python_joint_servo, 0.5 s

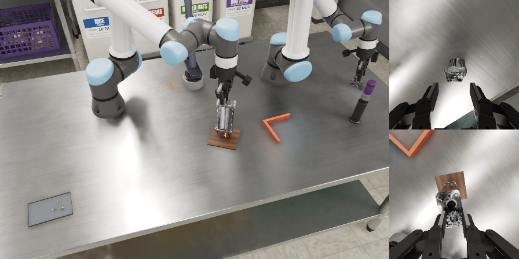R joints 40 6 103 112 91 -8, 379 17 220, 4 1 -100, 75 -66 3, 27. L joints -87 -7 143 144 82 134, 245 757 76, 14 11 -98, -64 77 0, 54. Camera 1279 -348 1043, -67 19 -72, 27 96 -1
right.servo_j([0.701, 0.110, 1.797, 1.946, 1.594, -0.144])
right.gripper.move(0.027)
left.servo_j([-1.512, -0.117, 2.504, 2.511, 1.438, 2.334])
left.gripper.move(0.054)

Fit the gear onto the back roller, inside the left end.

right.servo_j([0.701, 0.112, 1.803, 1.956, 1.594, -0.144])
right.gripper.move(0.025)
left.gripper.move(0.053)
